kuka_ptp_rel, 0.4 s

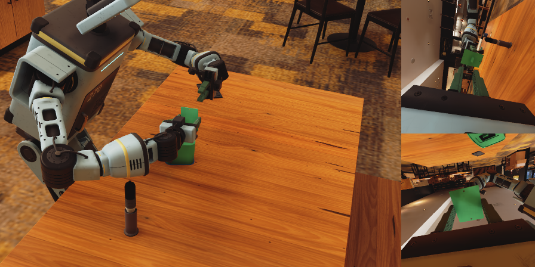R joints 90 56 -72 104 -24 44 93, 486 -100 1059, 0 99 -11, -100 -1 -9, 59. L joints 74 44 -52 107 138 -42 22, 479 46 1076, 0 -100 -1, 0 1 -100, 22. Torso joints 428. Base. Camera 921 -1428 1923, -24 80 -55, 95 32 6

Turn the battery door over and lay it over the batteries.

R: PTP_REL {A1 -0.37, A2 -7.53, A3 -0.48, A4 1.65, A5 1.35, A6 -8.75, A7 3.10}
R: GRIP(50.4)
